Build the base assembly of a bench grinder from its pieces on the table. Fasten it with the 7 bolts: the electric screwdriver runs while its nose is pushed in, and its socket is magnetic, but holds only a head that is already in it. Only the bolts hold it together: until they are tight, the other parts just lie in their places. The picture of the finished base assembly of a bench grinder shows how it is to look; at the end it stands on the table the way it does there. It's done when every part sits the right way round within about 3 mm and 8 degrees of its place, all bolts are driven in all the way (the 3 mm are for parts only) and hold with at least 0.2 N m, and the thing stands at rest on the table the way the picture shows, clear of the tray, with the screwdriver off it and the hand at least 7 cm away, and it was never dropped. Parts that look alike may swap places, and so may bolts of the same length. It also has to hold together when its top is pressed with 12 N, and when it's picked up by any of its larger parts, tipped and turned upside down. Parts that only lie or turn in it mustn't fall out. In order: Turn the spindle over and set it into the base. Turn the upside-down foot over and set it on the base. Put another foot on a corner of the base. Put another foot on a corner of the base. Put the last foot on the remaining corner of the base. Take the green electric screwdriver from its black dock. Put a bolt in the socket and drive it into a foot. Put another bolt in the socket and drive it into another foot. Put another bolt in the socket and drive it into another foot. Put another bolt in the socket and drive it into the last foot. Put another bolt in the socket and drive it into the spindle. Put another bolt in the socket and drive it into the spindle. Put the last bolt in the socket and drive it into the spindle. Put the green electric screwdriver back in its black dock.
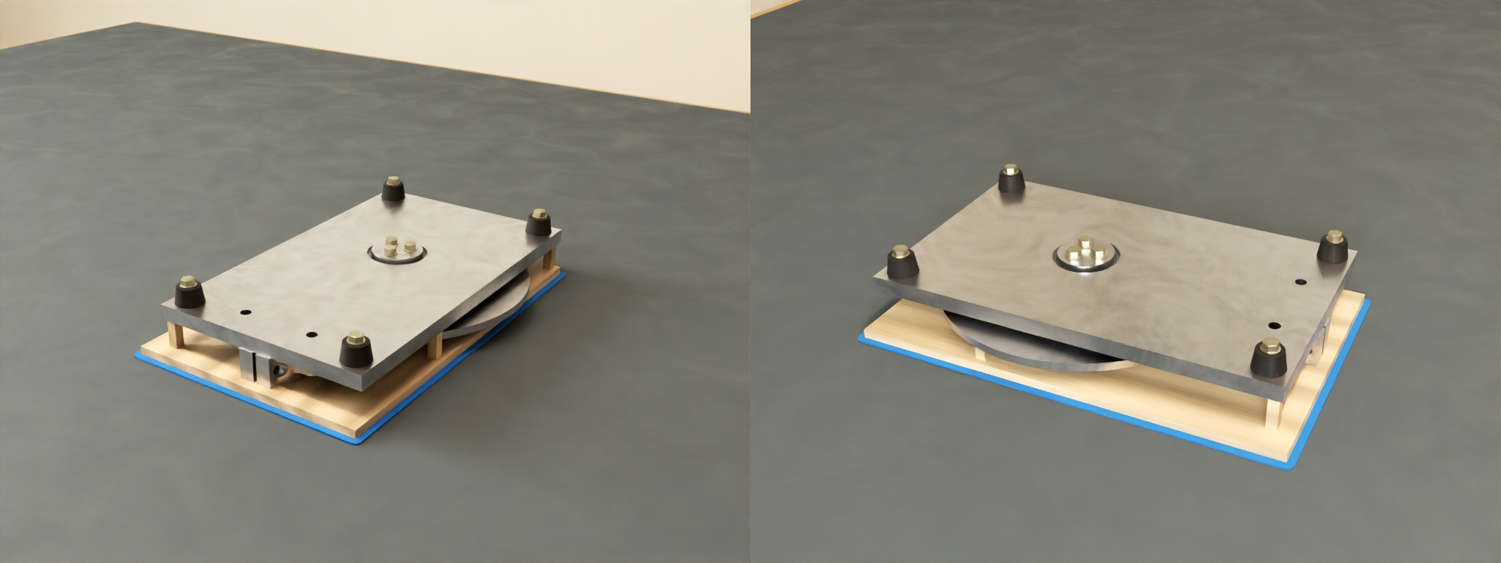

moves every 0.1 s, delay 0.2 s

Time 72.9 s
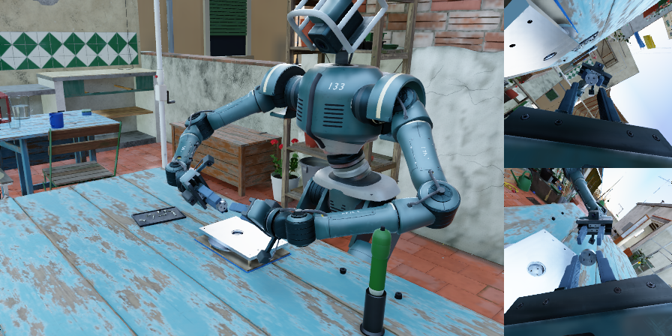C517 R482611520565520426471417453030e454582633 L494611510435518574439430463036e601591476

R509510504501487538500 L551517490476500477500
R508510504502484537500e492456477 L552517489476501477500
R507510505503481535500 L554517489476501477500
R506509505504479534500 L554516487476501477500
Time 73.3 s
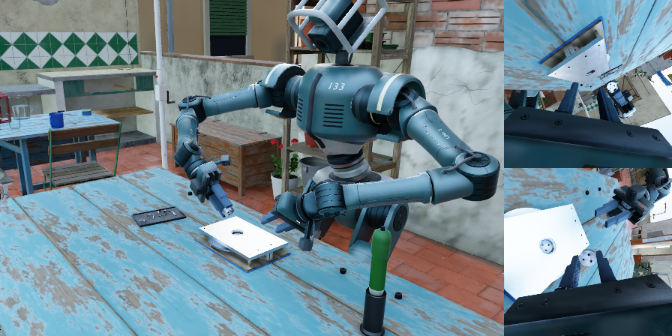C517 R486615522555556437528417451030e449567629 L515619505448561559418444486036e616572470

R507509506506477533500 L555516486476500477500
R506507506508476531500e508464462 L554515485476500477500
R506507507509474529500 L554515484476501477500e508493502
R506507508511472527500 L549515485478501479500
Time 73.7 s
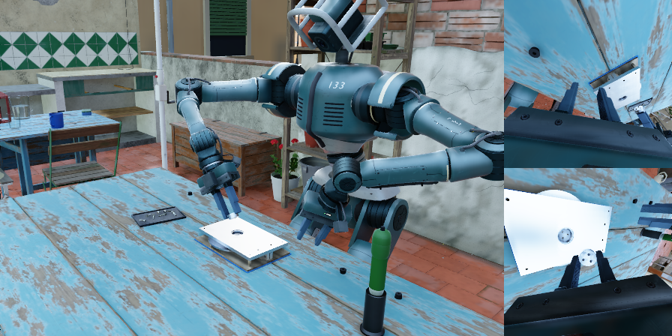C517 R489619524537583459577448463030e448551617 L538625499472591531405470502036e626561470

R506506507513472525500 L540515489482500483500
R506509506514473522500 L525519494489500488500
R506510505514475518500 L509519497
R504514504510483511500 L501513500
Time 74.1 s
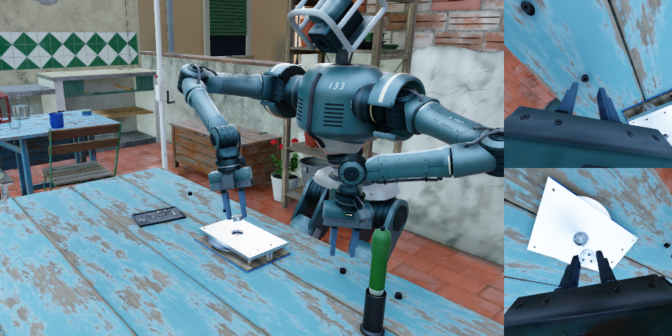C517 R492622527513598486599487495030e454539599 L557632493498600502400498507036e629560471

R502516502504492505500 L500505501
R501512501501498501500
hold
hold
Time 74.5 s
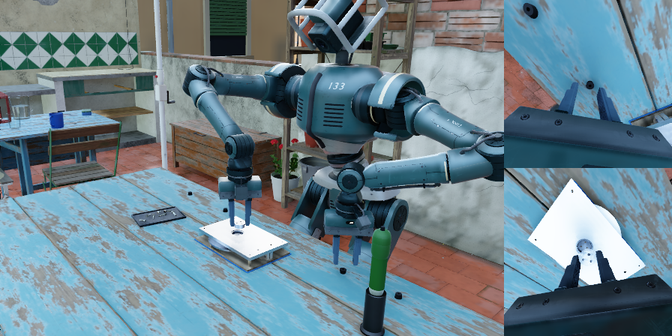C517 R493628528500600500599500515030e460538587 L558636492500600500400500507036e627562471

hold
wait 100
L500500500500500500490
R499503501
R497507503
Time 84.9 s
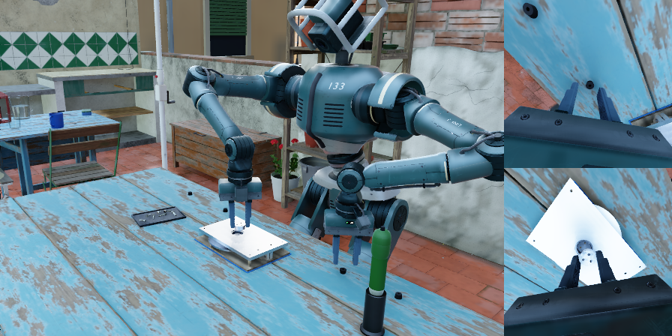C517 R493629528501600500599500515030e460539586 L558636492500600500400500507036e627562471

R496509505
R496510505
R497508503
R498506501
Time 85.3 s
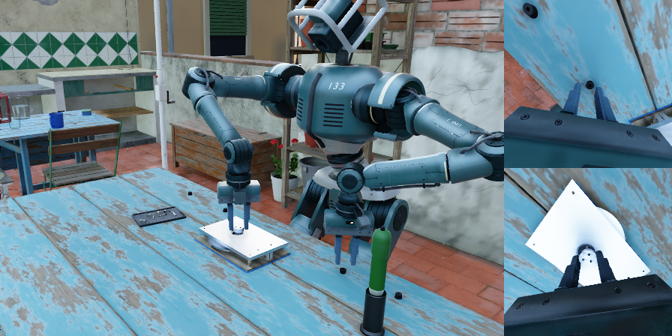C517 R492632530501600500599499515030e460540587 L558636492500600500400500507026e627562471

R500503500
hold
R501501500
R501501501
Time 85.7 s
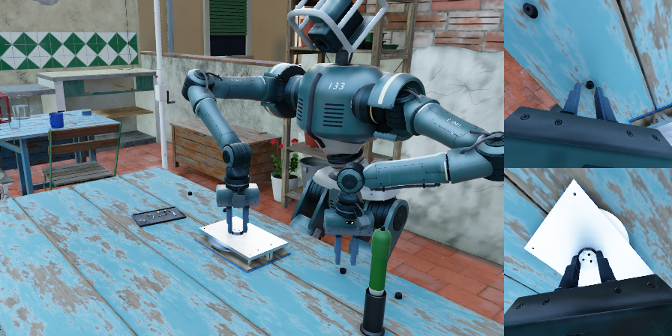C517 R491634530500600500599500514030e459542587 L558636492500600500400500507026e627562471

R500501501
hold
R500501500
R501501499
R501501500
hold
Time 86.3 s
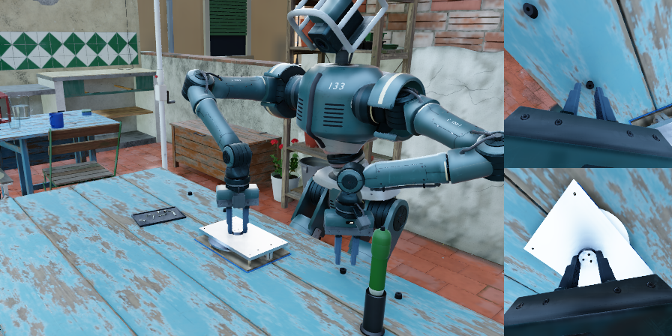C517 R491634530501600500599500515030e459542587 L558636492500600500400500507026e627562471

R501501501 L499503500
R500502501 L498508499
L499511499
R499502501 L500512499
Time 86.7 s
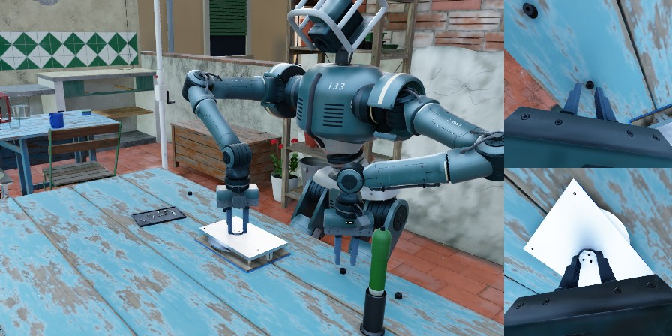C517 R491634530500600500599500514030e459542587 L558636492500600500400500507026e627562471

L500508499
L500503500
hold
hold
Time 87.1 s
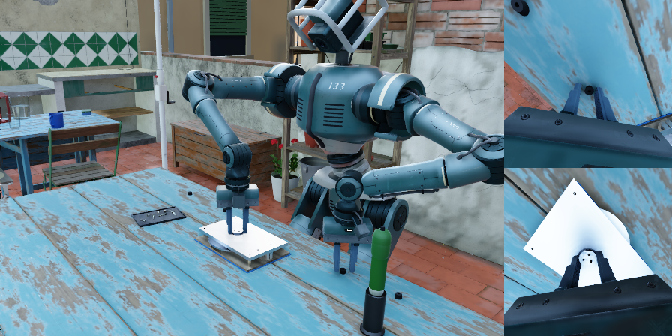C517 R491634530500600499599500515030e459542587 L558641492500600500400500507026e626563470

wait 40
R499502501500500500515
R499502501500500500511 L500501500
L499501500499500500500
hold
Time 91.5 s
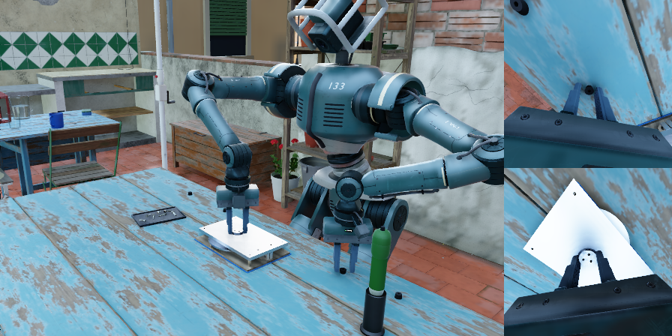C517 R492634530501600499599500515032e459542587 L558641492500600500400500507026e626563470

hold
hold
L500501500500500500484
hold
hold
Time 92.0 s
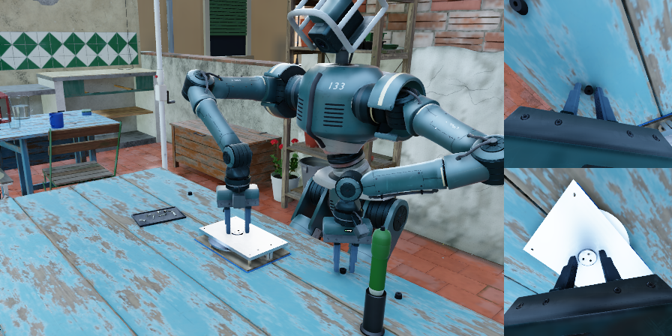C517 R491634530500600499599500515041e459542588 L558641492500600499400500507026e626564470

hold
hold
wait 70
R499496500 L499494500
R499488500500500500482 L499487499
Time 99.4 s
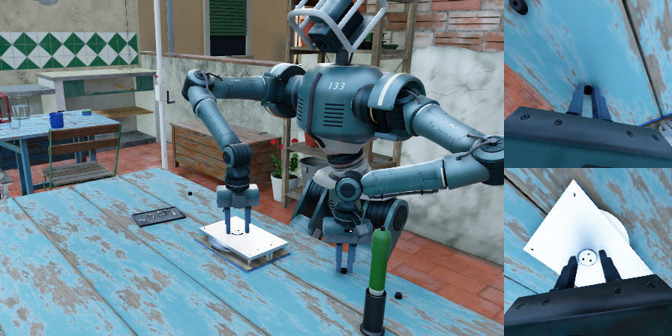C517 R491634530500600499599500515041e459542588 L558641492500600499400500507016e626564470

R501481497496507495500 L492479502505500504500
R503480494490517489500e486493525 L481472507512500511500
R504483494486525482500 L469473512519500518500
R504488494486529478500 L459479517525500523500
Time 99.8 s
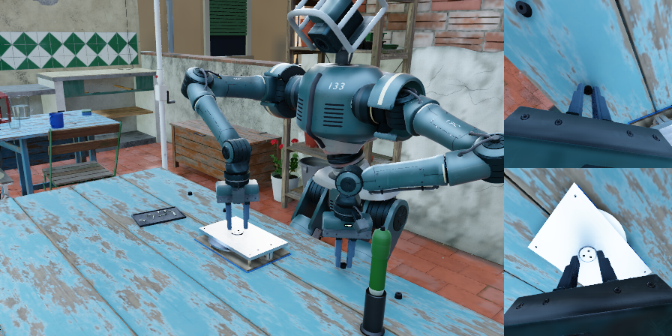C517 R491630530503600497599498511029e458540590 L556636492498600502400498507016e627562470

R503491494487530474500 L453482518528500526500
R503491494489529472500 L452482517529500527500e496505499
R503490494491527470500 L454481515529500527500
R504489494492525469500 L455481512529499528500
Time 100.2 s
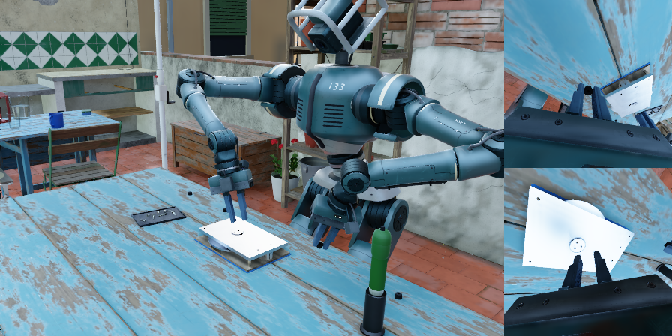C517 R493624527526592471591467475023e451544606 L541626499470589535406467501016e630561471

R503489495494523467500 L456480511530499528500
R503489495495521465500 L457479510529499527500
R502489495497519463500 L458479512527499526500
R501487495498516462500 L460480514525499524500
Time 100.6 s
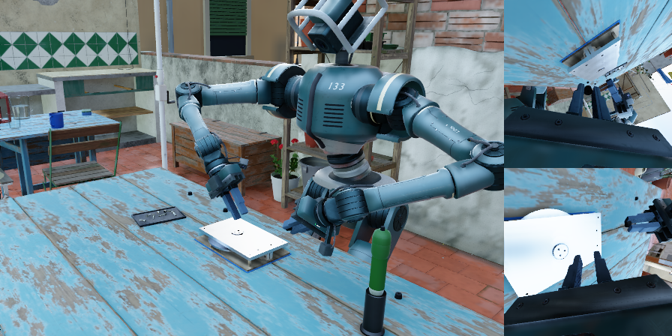C517 R494619525547570446552429453023e448557622 L522618506443548566424438480016e625569471

R501486496499513461500 L468485514517500516500
R502487496500510460500 L478493512508500507500
R503487495500507461500 L488498508
R505487493500505463500e518536501 L496500504
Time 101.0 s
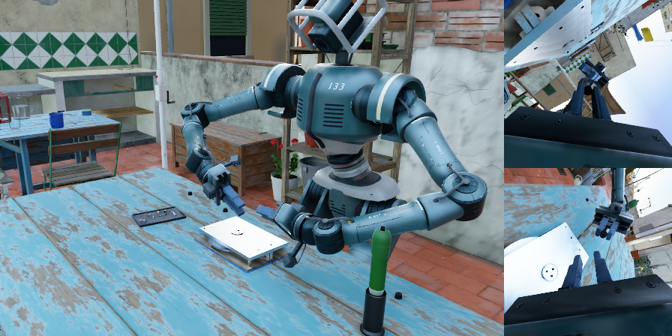C517 R494614523561536430494413451023e452576634 L505610512435503576445429455016e613587475

R509491490500502473500 L500500501500500500500
R512495487500501487500
R510498490500500496500
L500500500
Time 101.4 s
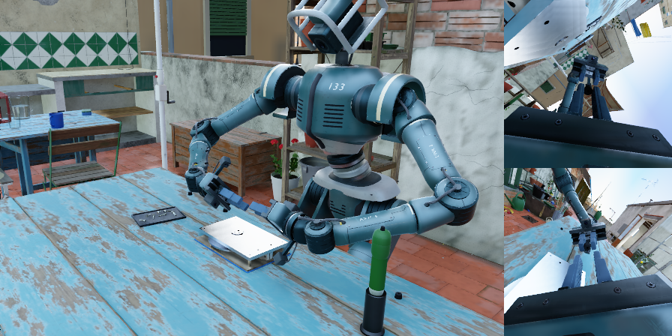C517 R496610520565503424449428453023e459591635 L503609514434500575446429454016e611589476

hold
hold
hold
hold
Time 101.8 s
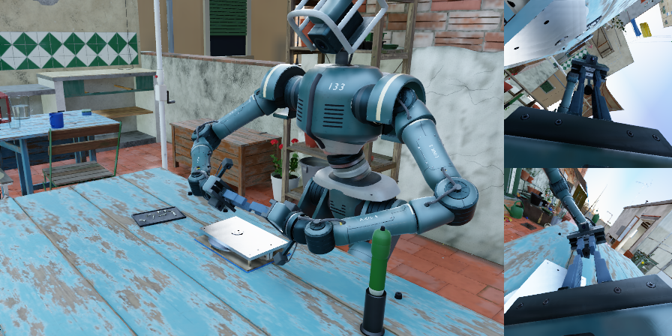C517 R498609518565500424446430453023e460592632 L503609514434500575446429454016e611589476

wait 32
R501500499
R504501497499500499500
R509501493498499498500
R510501492
R508500492
R505500495
